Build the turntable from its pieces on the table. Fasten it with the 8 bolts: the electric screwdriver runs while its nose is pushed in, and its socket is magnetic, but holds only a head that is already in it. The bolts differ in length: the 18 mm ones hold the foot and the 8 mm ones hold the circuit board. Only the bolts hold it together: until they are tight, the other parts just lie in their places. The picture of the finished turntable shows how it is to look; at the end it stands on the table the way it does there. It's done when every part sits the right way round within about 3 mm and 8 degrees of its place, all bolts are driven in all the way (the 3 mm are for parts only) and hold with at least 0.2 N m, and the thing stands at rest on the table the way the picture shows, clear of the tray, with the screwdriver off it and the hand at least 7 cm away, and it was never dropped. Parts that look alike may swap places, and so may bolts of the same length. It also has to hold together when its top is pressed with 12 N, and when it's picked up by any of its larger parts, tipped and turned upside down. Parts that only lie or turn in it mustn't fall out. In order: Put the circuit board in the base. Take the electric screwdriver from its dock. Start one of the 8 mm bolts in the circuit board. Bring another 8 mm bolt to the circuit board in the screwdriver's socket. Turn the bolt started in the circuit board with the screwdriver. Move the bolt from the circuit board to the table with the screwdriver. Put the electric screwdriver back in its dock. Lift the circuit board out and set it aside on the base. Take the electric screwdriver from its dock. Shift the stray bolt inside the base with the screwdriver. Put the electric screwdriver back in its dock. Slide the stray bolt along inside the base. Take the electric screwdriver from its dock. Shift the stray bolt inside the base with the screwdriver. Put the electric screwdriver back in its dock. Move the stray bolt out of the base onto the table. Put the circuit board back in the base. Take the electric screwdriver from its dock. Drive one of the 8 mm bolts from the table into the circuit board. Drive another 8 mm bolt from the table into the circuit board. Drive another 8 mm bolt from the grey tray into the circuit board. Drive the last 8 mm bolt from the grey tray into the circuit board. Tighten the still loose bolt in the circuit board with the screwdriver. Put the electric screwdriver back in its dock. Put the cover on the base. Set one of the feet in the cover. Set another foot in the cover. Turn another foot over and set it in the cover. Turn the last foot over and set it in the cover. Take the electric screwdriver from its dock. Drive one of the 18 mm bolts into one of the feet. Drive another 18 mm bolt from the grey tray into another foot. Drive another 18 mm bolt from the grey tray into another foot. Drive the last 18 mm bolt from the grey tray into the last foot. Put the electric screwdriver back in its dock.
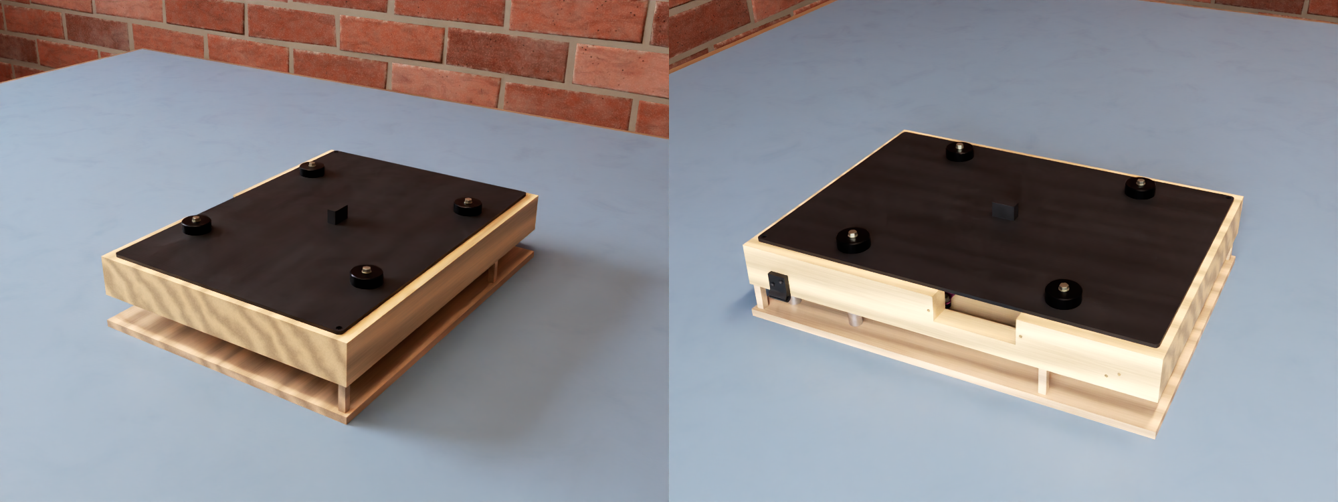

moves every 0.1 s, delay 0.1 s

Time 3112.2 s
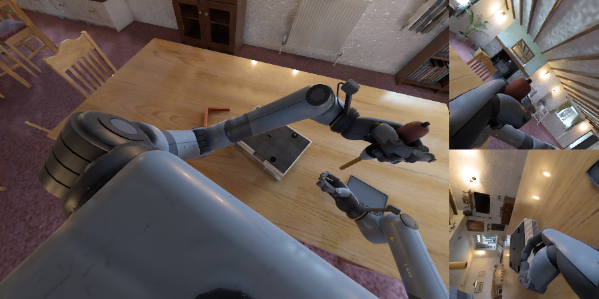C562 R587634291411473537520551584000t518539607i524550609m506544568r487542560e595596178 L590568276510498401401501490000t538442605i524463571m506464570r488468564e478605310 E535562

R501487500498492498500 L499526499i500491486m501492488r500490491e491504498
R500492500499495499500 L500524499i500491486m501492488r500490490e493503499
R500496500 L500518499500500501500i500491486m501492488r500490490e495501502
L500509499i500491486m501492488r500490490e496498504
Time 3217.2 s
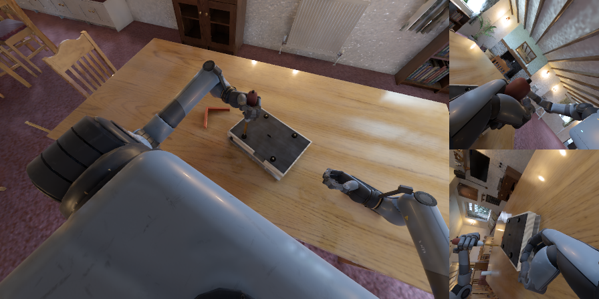C562 R590634291401491508503552586000t517539607i524550609m506544572r487541565e603592189 L523595328510498401401501490000t537442605i524463570m506464570r488468564e434605307 E535562

Li500491486m501492489r500490491
Li500491486m501492489r500490491
Li500491486m501492489r500490491
Li500491486m501492489r500490491
Li500491486m501492489r500490491
Li500491486m501492489r500490491
Li500491486m501492489r500490491
Li500491486m501492489r500490491
Li500491486m501492489r500490491
Li500491486m501492489r500490491
Li500491486m501492489r500490491
Li500491486m501492489r500490491
Li500491486m501492489r500490491
Li500491486m501492489r500490491
Li500491486m501492489r500490491
Li500491486m501492489r500490491
Li500491486m501492489r500490491
Li500491486m501492489r500490491
Li500491486m501492489r500490491
Li500491486m501492489r500490491
Li500491486m501492489r500490491
Li500491486m501492489r500490491
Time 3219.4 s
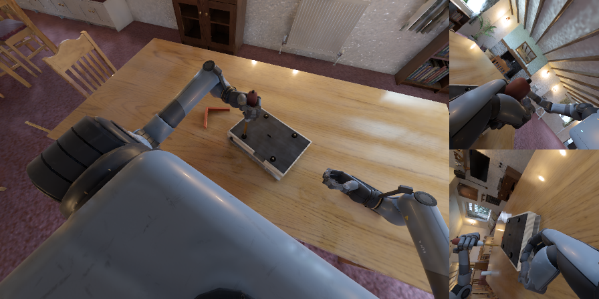C562 R590634291401491508503552586000t517539607i524550609m506544572r487541565e603592189 L523595328510498401401501490000t537442605i524463570m506464570r488468564e434605307 E535562

Li500491486m501492489r500490491
Li500491486m501492489r500490491
Li500491486m501492489r500490491
Li500491486m501492489r500490491
Li500491486m501492489r500490491
Li500491486m501492489r500490491
Li500491486m501492489r500490491
Li500491486m501492489r500490491
Li500491486m501492489r500490491
Li500491486m501492489r500490491
Li500491486m501492489r500490491
Li500491486m501492489r500490491
Li500491486m501492489r500490491
Li500491486m501492489r500490491
Li500491486m501492489r500490491
Li500491486m501492489r500490491
Li500491486m501492489r500490491
Li500491486m501492489r500490491
Li500491486m501492489r500490491
Li500491486m501492489r500490490
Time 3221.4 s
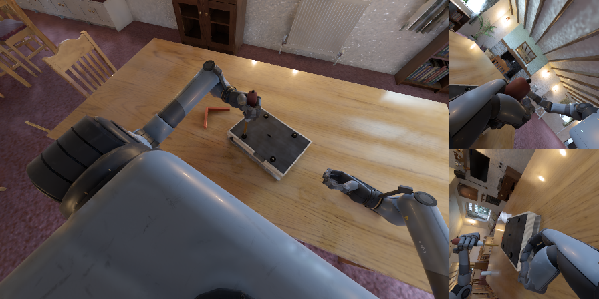C562 R590634291401491508503552586000t517539607i524550609m506544572r487541565e603592189 L523595328510498401401501490000t537442605i524463570m506464570r488468564e434605307 E535562

Li500491486m501492489r500490490
Li500491486m501492489r500490491
Li500491486m501492489r500490491
Li500491486m501492489r500490491
Li500491486m501492489r500490491
Li500491486m501492489r500490491
Li500491486m501492489r500490491
Li500491486m501492489r500490491
Li500491486m501492489r500490491
Li500491486m501492489r500490491
Li500491486m501492489r500490491
Li500491486m501492489r500490491
Li500491486m501492489r500490491
Li500491486m501492489r500490491
Li500491486m501492489r500490491
Li500491486m501492489r500490491
Li500491486m501492489r500490491
Li500491486m501492489r500490491
Li500491486m501492489r500490491
Li500491486m501492489r500490491
Li500491486m501492489r500490491
Li500491486m501492489r500490491
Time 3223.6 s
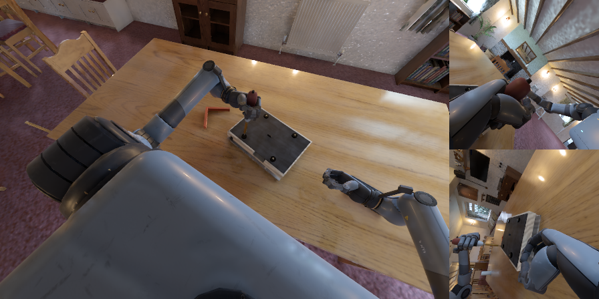C562 R590634291401491508503552586000t517539607i524550609m506544572r487541565e603592189 L523595328510498401401501490000t537442605i524463570m506464570r488468564e434605307 E535562

Li500491486m501492489r500490491
Li500491486m501492489r500490491
Li500491486m501492489r500490491
Li500491486m501492489r500490491
Li500491486m501492489r500490491
Li500491486m501492489r500490491
Li500491486m501492489r500490491
Li500491486m501492489r500490491
Li500491486m501492489r500490491
Li500491486m501492489r500490491
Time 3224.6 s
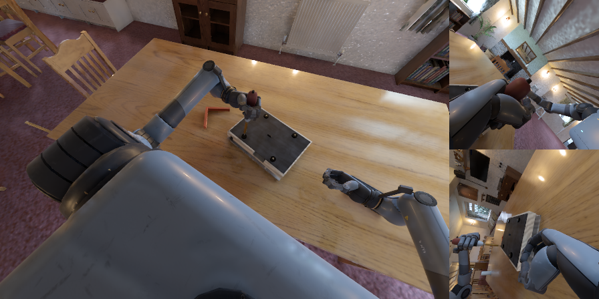C562 R590634291401491508503552586000t517539607i524550609m506544572r487541565e603592189 L523595328510498401401501490000t537442605i524463570m506464570r488468564e434605307 E535562

Li500491486m501492489r500490491
Li500491486m501492489r500490491
Li500491486m501492489r500490491
Li500491486m501492489r500490491
Li500491486m501492489r500490491
Li500491486m501492489r500490491
Li500491486m501492489r500490491
Li500491486m501492489r500490491
Li500491486m501492489r500490491
Li500491486m501492489r500490491
Li500491486m501492489r500490491
